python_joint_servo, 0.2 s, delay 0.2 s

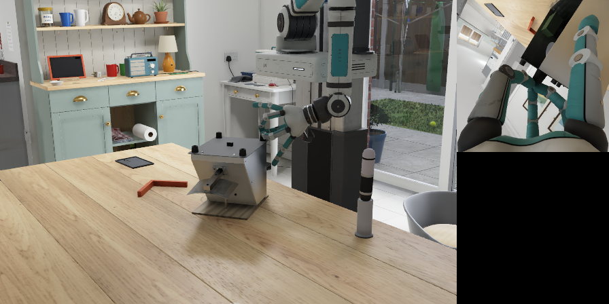R joints -70 55 125 -63 68 109, 340 160 214, 63 -68 -37, 78 56 30, 1, tips 0 -8 132, 101 -33 139, 6 6 132, -6 7 133, -95 -31 142. Torso joints 835. Base. Camera 1339 1481 571, -54 -81 -24, -83 56 -2
arm.servo_j([-1.221, 0.961, 2.179, -1.092, 1.193, 1.896])
arm.gripper.move(0.001)
arm.move_thumb(0.000, -0.008, 0.132)
arm.move_index(0.101, -0.033, 0.139)
arm.move_middle(0.006, 0.006, 0.132)
arm.move_ring(-0.006, 0.007, 0.133)
arm.move_little(-0.095, -0.031, 0.142)
torso.move(0.835)
base.move(0.000, 0.000, 0.000)

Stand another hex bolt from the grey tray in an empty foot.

arm.servo_j([-1.227, 0.963, 2.177, -1.087, 1.193, 1.895])
arm.gripper.move(0.000)
arm.move_thumb(0.000, -0.007, 0.131)
arm.move_index(0.102, -0.033, 0.139)
arm.move_middle(0.005, 0.005, 0.131)
arm.move_ring(-0.005, 0.006, 0.132)
arm.move_little(-0.096, -0.031, 0.141)
